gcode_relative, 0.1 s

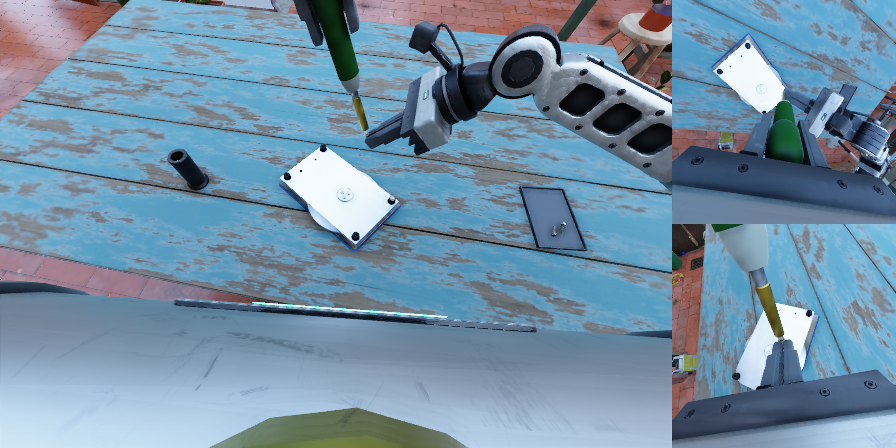R 423 -39 916, 12 69 -71, 98 -17 0, 3. L 435 31 1076, -7 -34 -94, 2 -94 34, 34. Base. Head 4 64. Camera 102 4 1233, 44 3 -90, 7 -100 0

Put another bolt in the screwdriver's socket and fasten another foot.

T1 G91 G1 X0.0 Y0.0 Z0.0 A0.0 B0.0 C0.0 S0.0
T2 G91 G1 X-0.6 Y-0.2 Z-3.0 A0.0 B0.0 C0.0 S0.0
